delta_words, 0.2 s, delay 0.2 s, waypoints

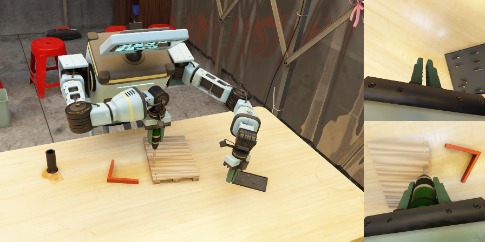R -28 977 1372, 0 100 0, -90 0 -43, 38. L 299 1091 1285, -16 98 -8, 75 17 64, 9. Base. Camera 1150, 5 54 84, 100 -9 0

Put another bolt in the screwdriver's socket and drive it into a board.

R down 4 near 1 close 37 L right 0 tipaway 0 open 1 B499500500
